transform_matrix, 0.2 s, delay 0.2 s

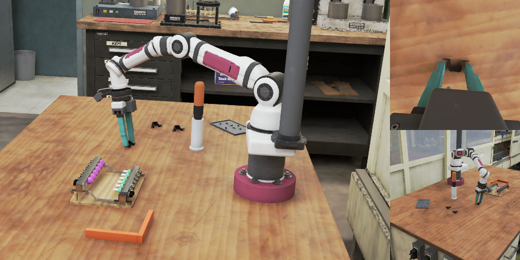R 426 -284 20, -17 5 -98, 31 95 0, 33. Camera 150 1472 652, 3 -95 -31, -100 -5 5
matrix: -0.936 0.307 -0.172 0.426 0.302 0.952 0.055 -0.284 0.180 -0.001 -0.984 0.020; gripper: 0.033

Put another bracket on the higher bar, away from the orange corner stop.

matrix: -0.937 0.306 -0.170 0.425 0.301 0.952 0.053 -0.284 0.178 -0.002 -0.984 0.017
